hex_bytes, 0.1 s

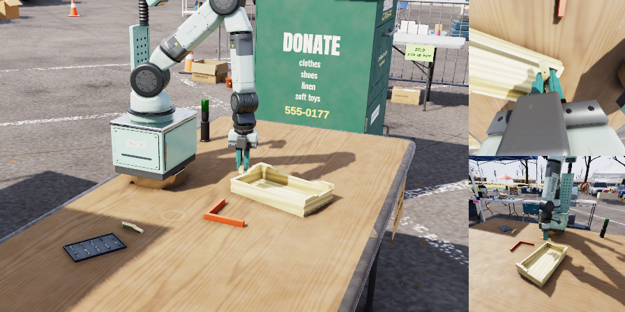R 40 668 1764, 0 100 0, -99 0 16, 13. Camera 770, 1 34 94, 100 -2 0

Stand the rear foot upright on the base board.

79684180C80281A96EFFF
